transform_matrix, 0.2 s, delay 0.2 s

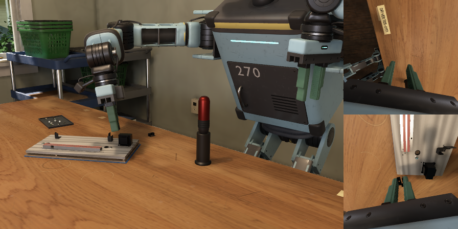R 573 -196 98, 0 26 -96, -71 -68 -18, 14. L 402 290 238, 1 -5 -100, 94 -34 2, 30. Base. Camera 1189 630 409, -69 -67 -26, -70 72 0
right matrix: 0.701 -0.713 0.001 0.573 -0.689 -0.676 0.263 -0.196 -0.187 -0.185 -0.965 0.098; gripper: 0.014
left matrix: 0.338 0.941 0.005 0.402 0.940 -0.338 -0.048 0.290 -0.043 0.021 -0.999 0.238; gripper: 0.030
base: 0.000 0.000 0.000

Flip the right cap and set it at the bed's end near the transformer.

right matrix: 0.562 -0.827 -0.003 0.593 -0.827 -0.562 0.007 -0.227 -0.008 -0.001 -1.000 0.047; gripper: 0.009
left matrix: 0.346 0.938 0.001 0.401 0.938 -0.346 0.000 0.297 0.000 0.001 -1.000 0.237
